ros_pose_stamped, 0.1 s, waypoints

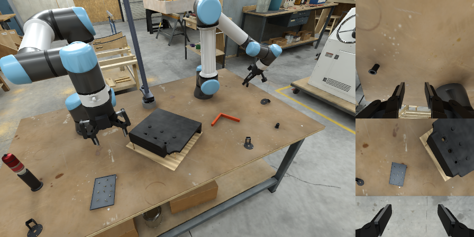R 583 -267 309, 0 0 -100, 0 100 0, 85. L 207 685 110, -43 -19 -88, 37 -93 2, 40. Camera 1076 -218 724, -72 29 -63, 41 91 -5
right_pose: {position: {x: 0.5830, y: -0.2673, z: 0.3092}, orientation: {x: 0.000, y: -1.000, z: -0.001, w: 0.000}}
right_gripper: {position: 0.0852}
left_pose: {position: {x: 0.2068, y: 0.6846, z: 0.1098}, orientation: {x: 0.953, y: 0.181, z: -0.238, w: 0.056}}
left_gripper: {position: 0.0404}

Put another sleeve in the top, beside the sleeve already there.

right_pose: {position: {x: 0.5829, y: -0.2675, z: 0.3093}, orientation: {x: 0.000, y: -1.000, z: 0.000, w: 0.001}}
left_pose: {position: {x: 0.1723, y: 0.7718, z: 0.1027}, orientation: {x: 0.954, y: 0.176, z: -0.239, w: 0.048}}
